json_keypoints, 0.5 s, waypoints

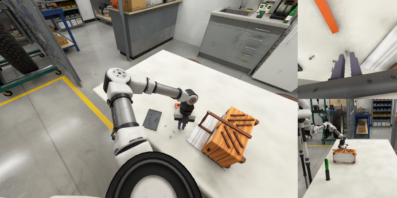R 589 -161 26, -27 1 -96, -3 -100 0, 14. Base. Head 5 49. Camera 248 7 667, 65 6 -76, 9 -100 0
{"arm": {"points": [621.4, -161.5, 141.4, 590.0, -143.5, 25.7, 589.0, -177.6, 25.7]}, "base": [0.0, 0.0, 0.000], "head": [0.094, 0.857]}

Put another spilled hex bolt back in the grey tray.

{"arm": {"points": [621.7, -160.9, 129.4, 590.4, -141.5, 13.7, 589.5, -178.6, 13.7]}, "base": [-0.1, -0.1, 0.000]}
